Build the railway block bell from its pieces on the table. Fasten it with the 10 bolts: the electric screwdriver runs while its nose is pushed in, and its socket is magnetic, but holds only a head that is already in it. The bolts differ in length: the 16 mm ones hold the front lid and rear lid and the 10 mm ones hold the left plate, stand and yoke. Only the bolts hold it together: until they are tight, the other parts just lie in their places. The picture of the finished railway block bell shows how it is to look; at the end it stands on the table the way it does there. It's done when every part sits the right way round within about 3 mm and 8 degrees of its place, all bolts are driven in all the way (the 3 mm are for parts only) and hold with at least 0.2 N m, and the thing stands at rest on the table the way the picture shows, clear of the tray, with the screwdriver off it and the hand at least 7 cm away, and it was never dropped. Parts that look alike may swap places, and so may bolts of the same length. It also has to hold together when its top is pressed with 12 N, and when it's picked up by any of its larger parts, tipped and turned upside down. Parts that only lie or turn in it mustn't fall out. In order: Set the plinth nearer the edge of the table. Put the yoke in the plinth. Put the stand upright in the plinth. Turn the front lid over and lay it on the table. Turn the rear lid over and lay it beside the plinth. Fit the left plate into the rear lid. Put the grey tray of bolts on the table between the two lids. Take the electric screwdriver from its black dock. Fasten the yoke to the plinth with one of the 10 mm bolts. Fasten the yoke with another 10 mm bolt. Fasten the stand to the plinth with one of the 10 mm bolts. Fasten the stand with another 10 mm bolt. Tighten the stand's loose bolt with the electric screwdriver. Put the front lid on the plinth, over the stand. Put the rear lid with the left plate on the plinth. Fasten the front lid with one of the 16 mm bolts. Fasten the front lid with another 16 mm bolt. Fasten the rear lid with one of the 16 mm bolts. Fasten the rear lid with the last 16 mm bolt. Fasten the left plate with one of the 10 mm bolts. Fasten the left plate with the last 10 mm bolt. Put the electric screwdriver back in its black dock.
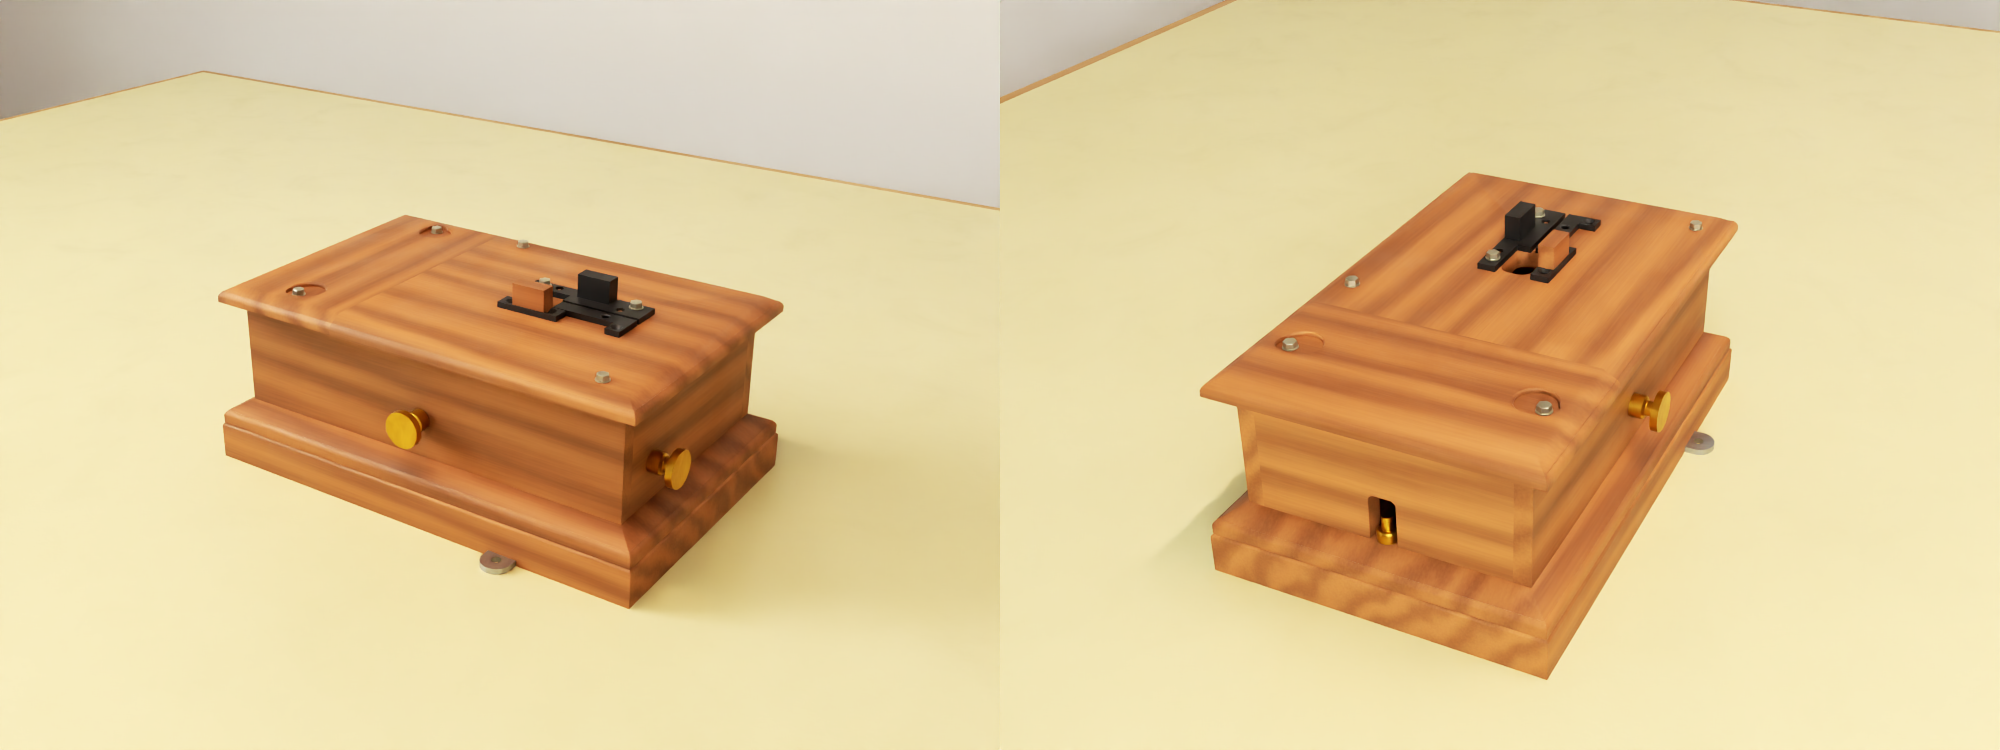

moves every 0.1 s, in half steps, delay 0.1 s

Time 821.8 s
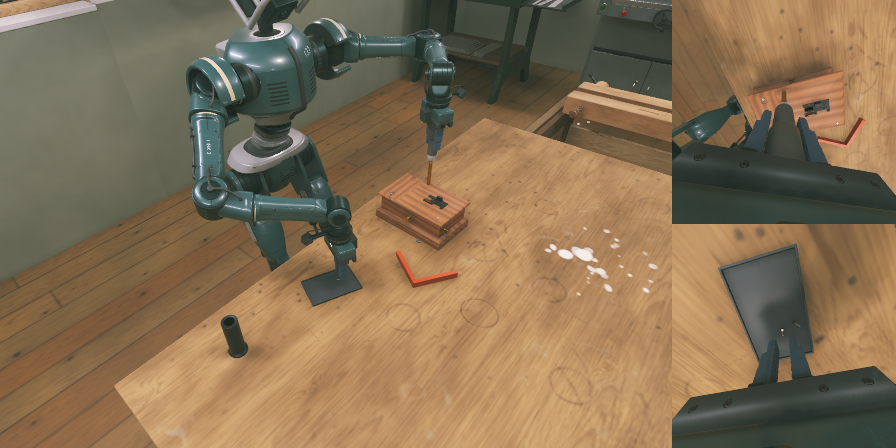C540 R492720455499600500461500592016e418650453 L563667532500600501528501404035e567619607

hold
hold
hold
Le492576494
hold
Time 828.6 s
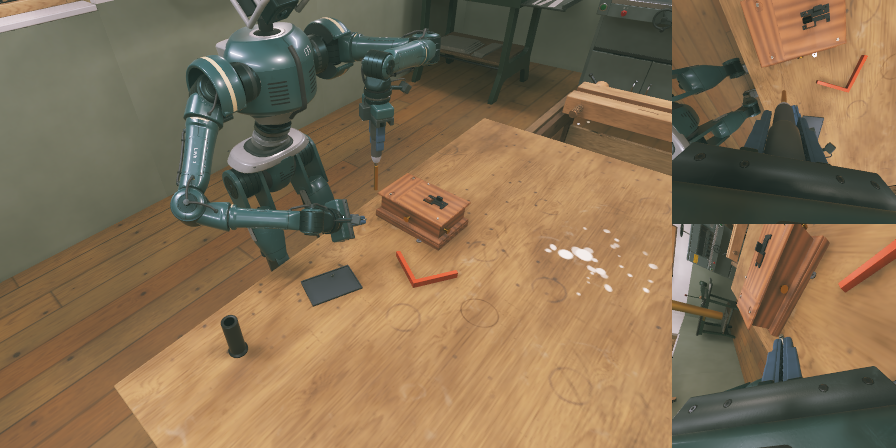C540 R509702491563549560523562425002e401661460 L518649504500600501528501404035e558607567

R512486527476474445500 L476500485
R513486525475478445500 L484506491
R513486525475480443500 L489512495
R509488524477482448500 L495514498
R506490520480484456500 L498510499
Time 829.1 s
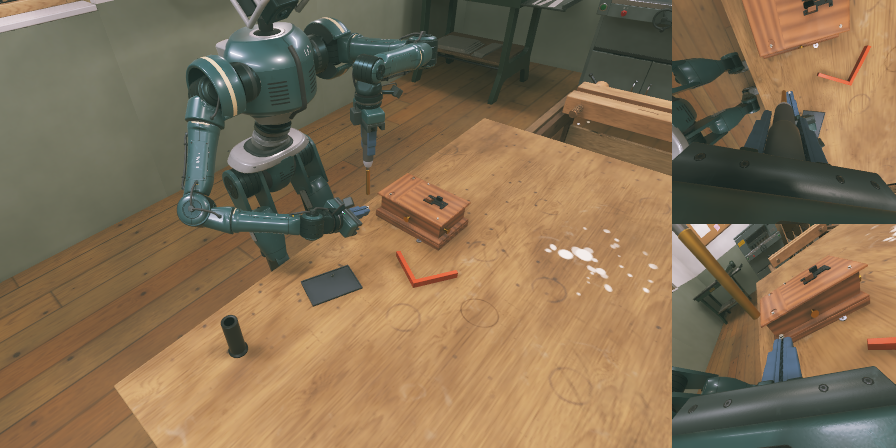C540 R512698498569528567564519425002e400672470 L513651501500600501528501404035e555608562

R506490516484486467500 L500504500
R504494511488490477500
R502496505493496486500
hold
hold
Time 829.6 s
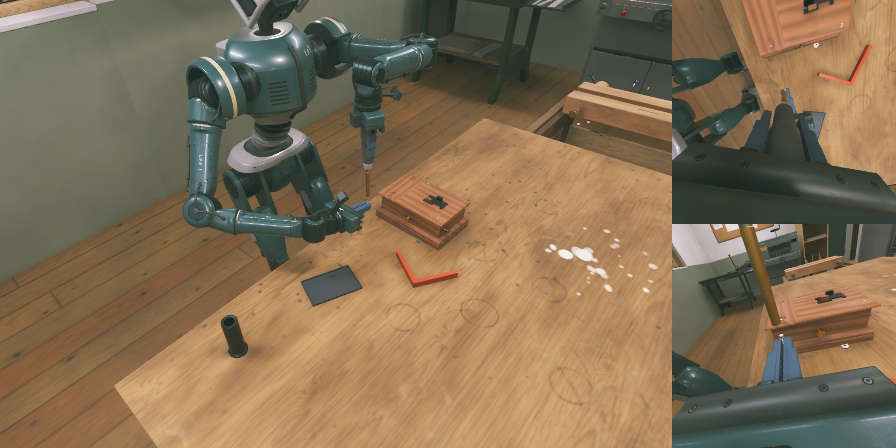C540 R513697501569520569571499429002e401675473 L513652500500600501528501404035e555609562

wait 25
L500500500
L500506500
L502514501
L502516501
L500516500
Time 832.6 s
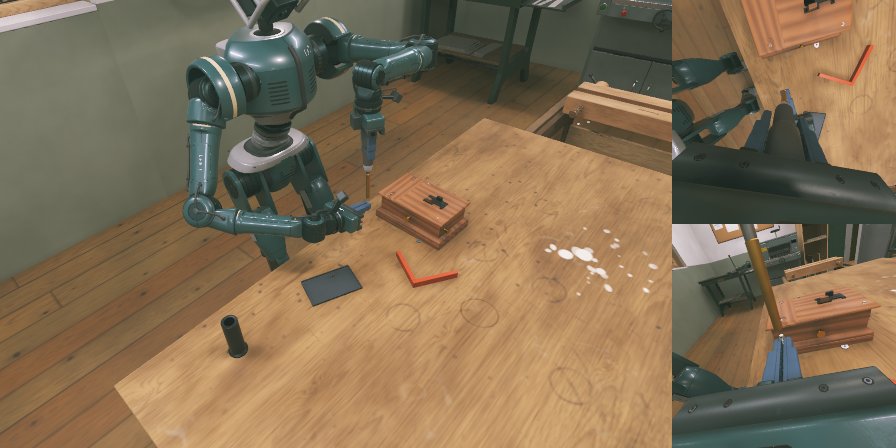C540 R513697501569520569571499429002e401675473 L513654501500600501528501404035e555609562

L501512498
L500510500
L500508500
L500510500
L500510500
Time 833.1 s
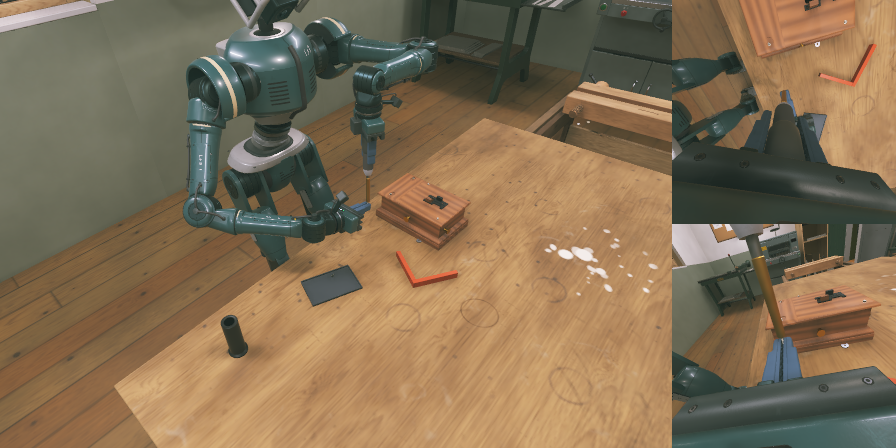C540 R513697501569521569571499429002e401675473 L513657500499600501528501404035e555611562

L500510500
hold
hold
hold
hold
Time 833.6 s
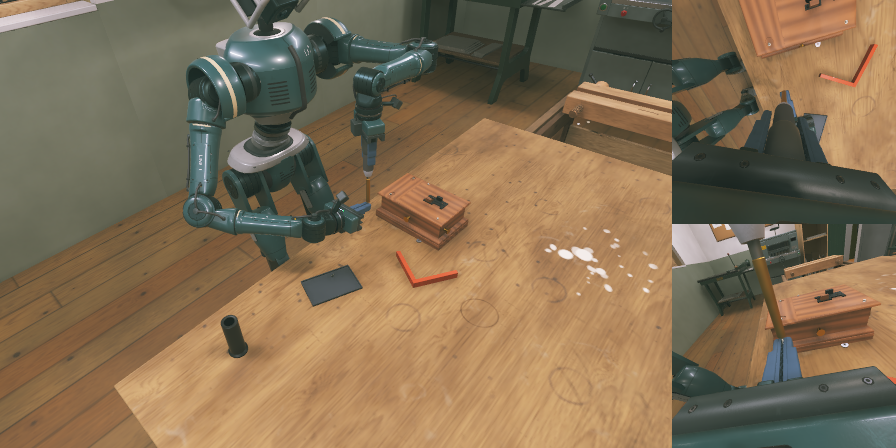C540 R513697501569521569571499429002e401675473 L513658500499600501528501404035e555612562

L500502500
L500498500
L498496499
L499496502
hold
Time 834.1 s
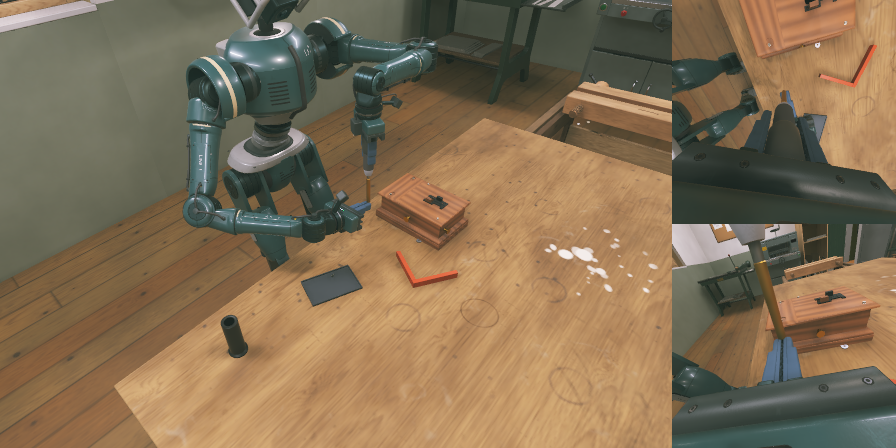C540 R513697501569520569571499429002e401675473 L513657500500600501528501404035e555611562

L500498500
hold
hold
hold
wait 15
R499500502500500500514
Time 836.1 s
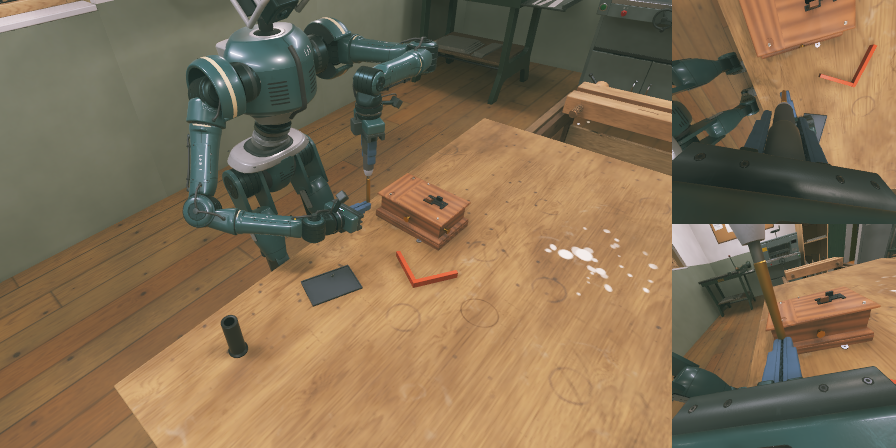C540 R513697501569520569571499429002e401675473 L513657500500600501528501404035e555611562

R499500502500500500508 L500494500
L500490500
hold
hold
hold
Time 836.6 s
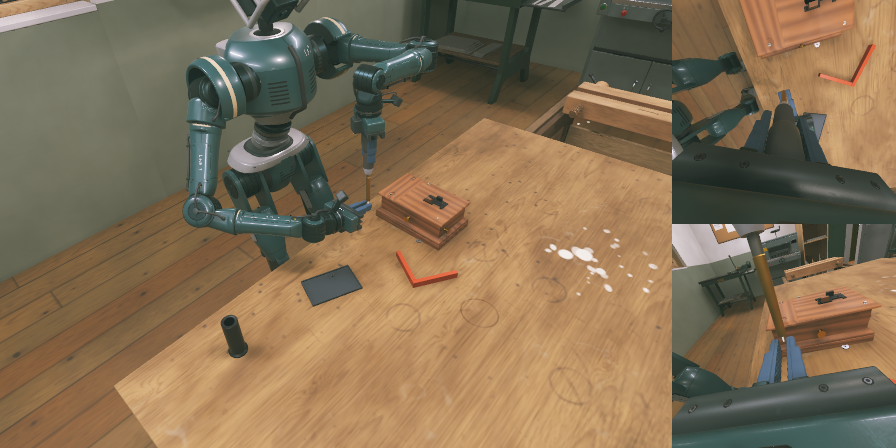C540 R513697501569520569571499429009e401675473 L513656500500600501528501404035e555611562

R499500497
R493498492 L506492507
R485496484501500503500 L517488516
R476496476502502510500 L537488519
R471498467505506518505 L558490517
R475504469511512534500 L581496510
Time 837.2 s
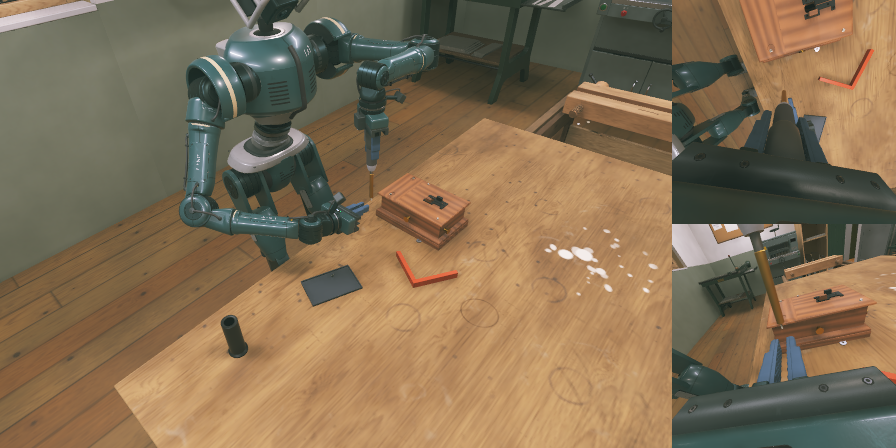C540 R510696498569522569570502429009e399674472 L517655503500600501528501404035e557610566

R483510475517518545500 L597502504
R488514477518520552500 L607506502
R487516476519520555500 L608506503
R485514476518522557500 L609506506
R484516477518526557505 L609506506
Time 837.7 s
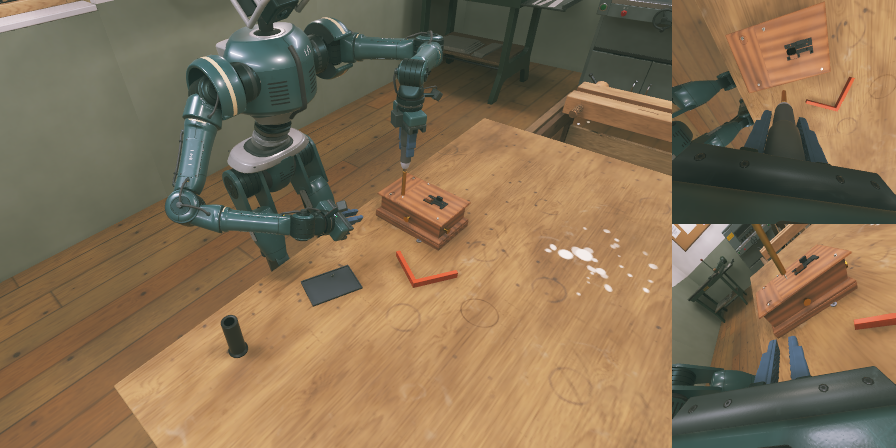C540 R505699491567540563551537422014e395665464 L542656505499600501528501404035e562612576

R486516478517530554500 L603504505
R487516476515532553500 L595504503
R486514474512536551497 L575508503
R485514476513538550500 L556514503
R484514477513538550500 L529516500
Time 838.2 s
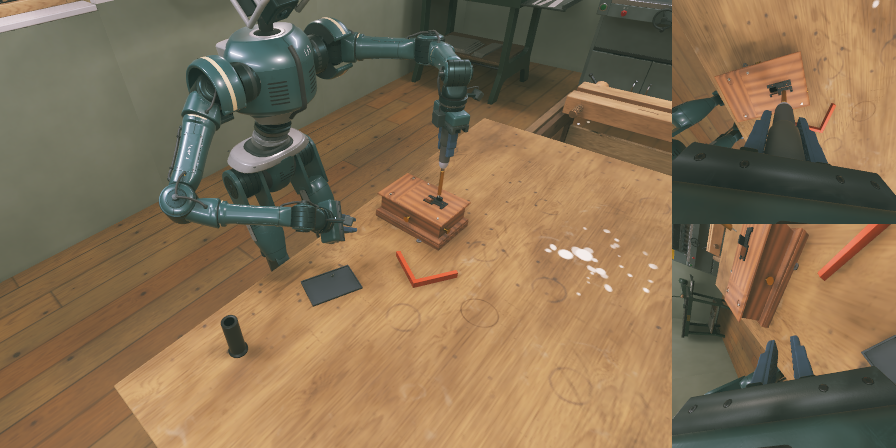C540 R501703484557563553504562422018e396656457 L568658506499600501528501404035e564612580

R485514476513540550500 L512514499
R485514476510542546500 L501508498
R485514476507544543500
R485514476505548542500
R486512474503550541500
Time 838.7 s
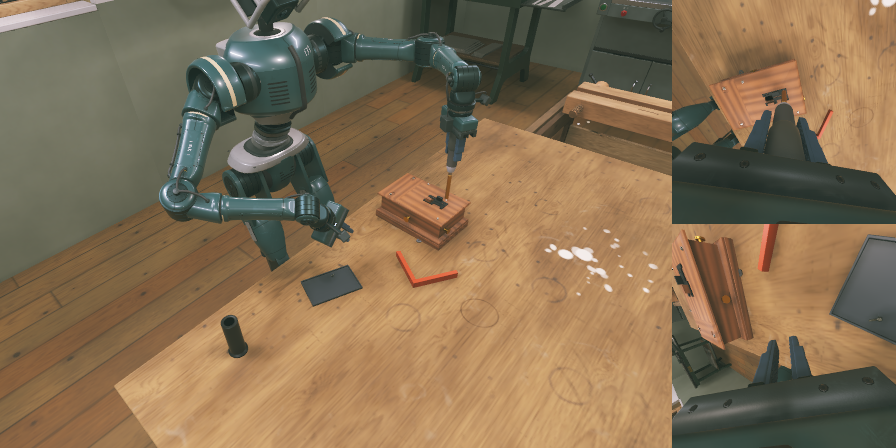C540 R497707477543581539445558439016e400650453 L572661506500600501528501404035e564614580

R483514475502550540500
R483512475501550538500
R485512476499552537500
R486510474498554534500
R483512475495556531500
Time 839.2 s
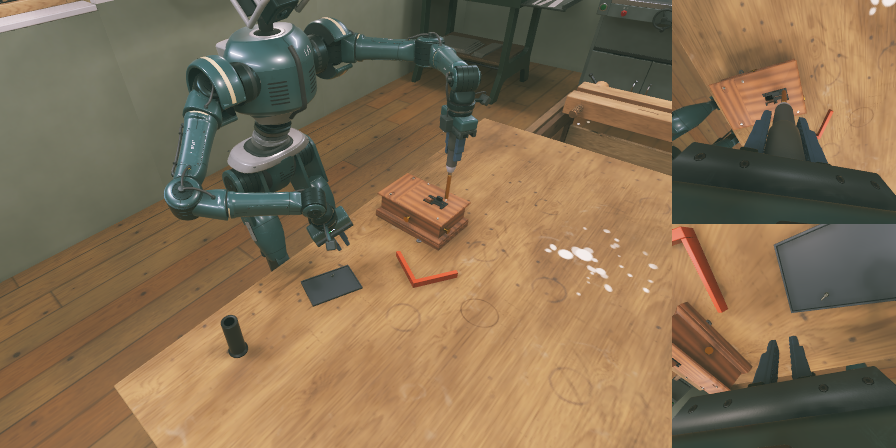C540 R494710471528593525411535471016e403649452 L572661506500600501528501404035e564614580

R483512475491556529500
R483510475488556527500
R484510473488556526500
R484510477489552524500
R487512481491546520500
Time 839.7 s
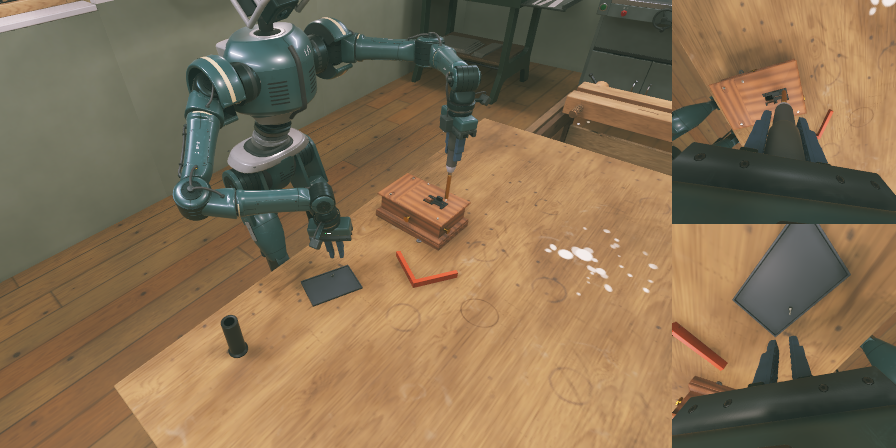C540 R489713463510599506403508523016e410650452 L572661506500600501528501404035e564614580

R489522486493534515500
R493532490496520509500
R495532496498510505500
R498522499
R500510500
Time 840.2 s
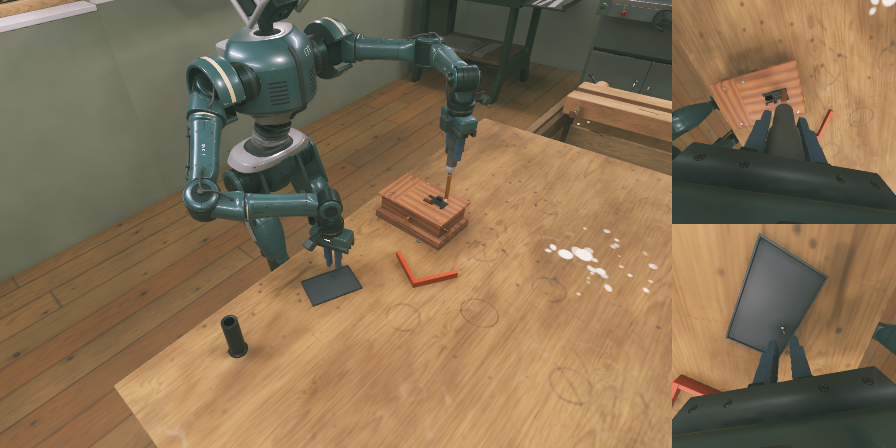C540 R487720460500600500410500544016e413652453 L572661506500600501528501404035e564614580

hold
hold
R500500500
hold
hold
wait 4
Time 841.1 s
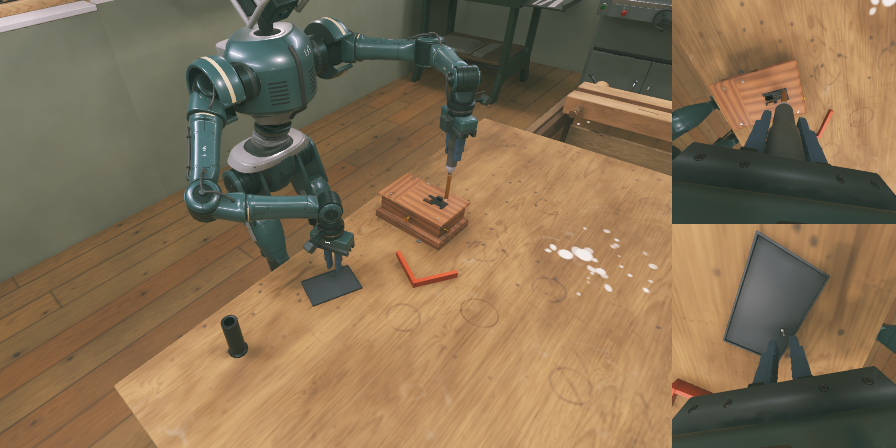C540 R487720460500600500410500544016e413652454 L572661506500600501528501404035e564614580

hold
hold
hold
hold
hold
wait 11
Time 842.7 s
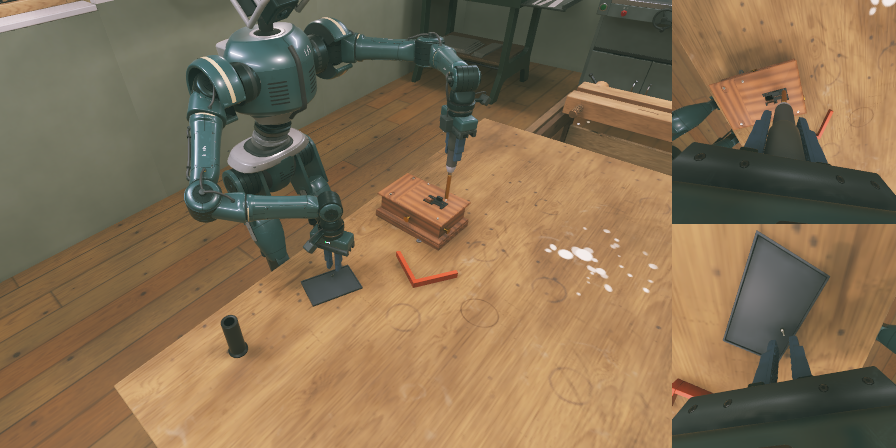C540 R487720460500600500410500544016e413652454 L572661506500600501528501404035e564614580

hold
hold
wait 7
L500502500
L499508502
L499510502
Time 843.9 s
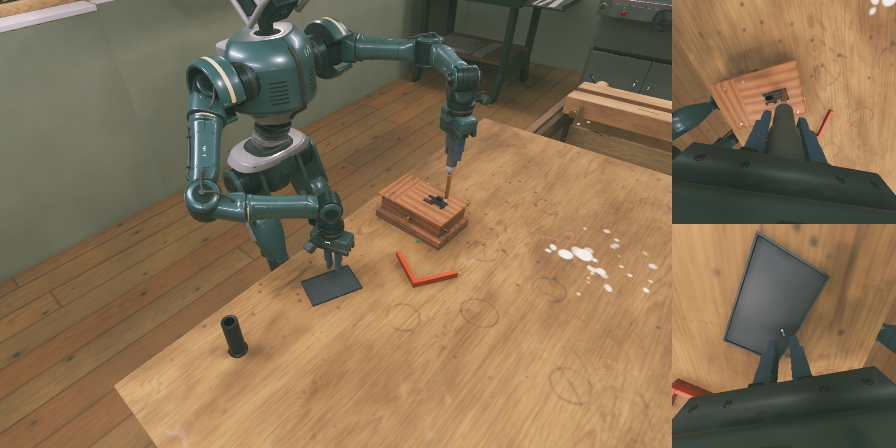C540 R487720460500600500410500544016e413652454 L572661506500600501528501404035e564614580

L499508502
L500506500
L500506500
hold
hold
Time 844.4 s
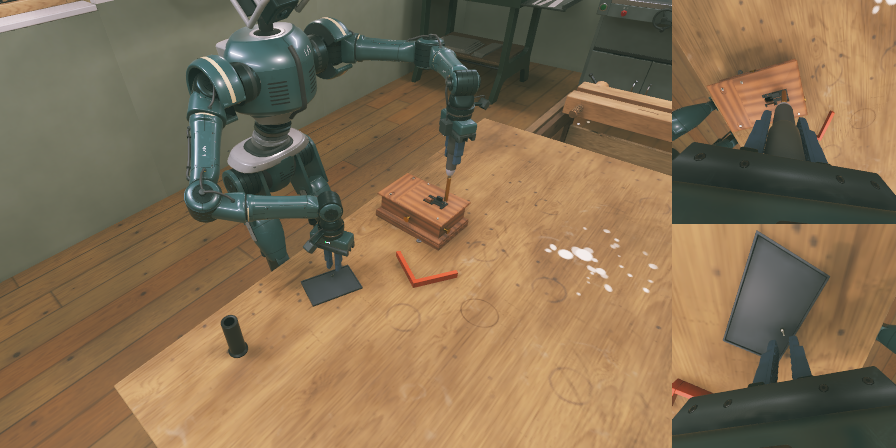C540 R487720460500600500410500544016e413652454 L572664506500600501528501404035e564615581

hold
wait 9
L499506502
L499514502
L500520500
L500522500
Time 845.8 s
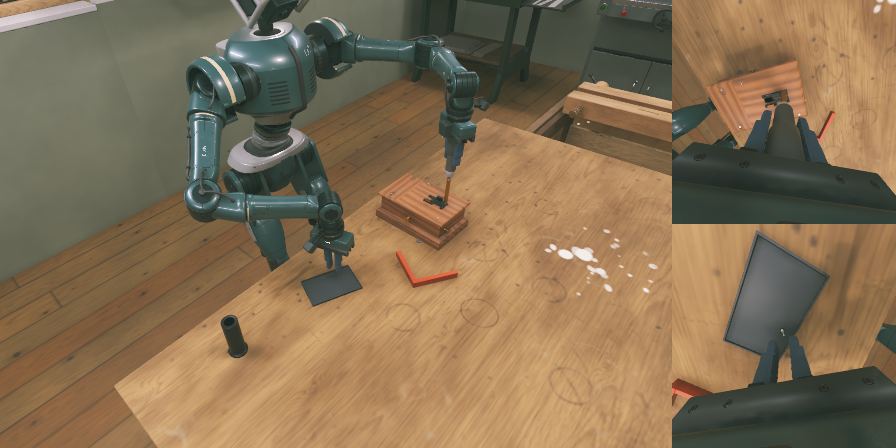C540 R487720460500600500410500544016e413652454 L572665506500600500528501404035e564616581

hold
L500514500
hold
hold
hold
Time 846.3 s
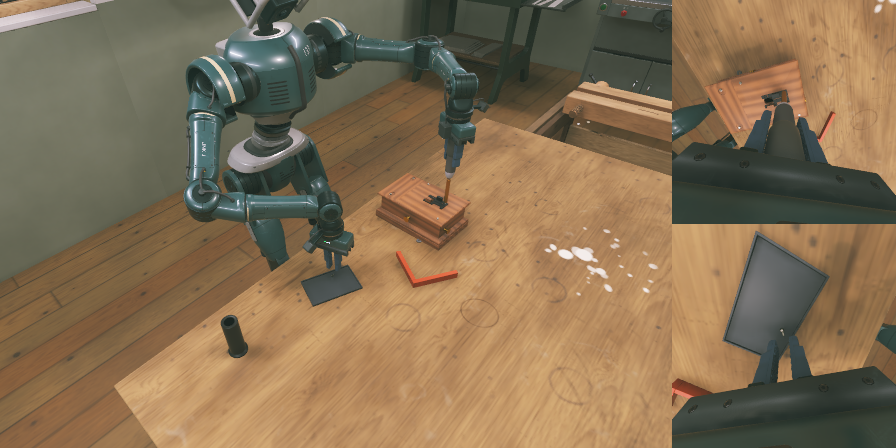C540 R487720460500600500410501544016e413652454 L572666506500600501528501404035e564616581

hold
L500514500
hold
hold
L500514500
